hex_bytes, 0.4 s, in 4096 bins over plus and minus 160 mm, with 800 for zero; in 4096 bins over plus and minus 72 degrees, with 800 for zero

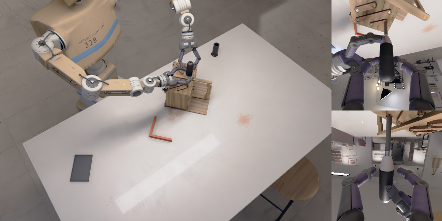R 123 1096 947, 87 19 46, -47 0 88, 50, tips 0 -33 145, 0 33 146. L 128 1057 954, 10 78 -62, 98 2 17, 28, tips 0 22 145, 0 -23 146. Base. Camera 2135, 0 84 55, 100 0 0

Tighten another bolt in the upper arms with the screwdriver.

80C7FE7FB800800800AF380084A8008007A2800800800800800800800E5B800800800800800800800800800
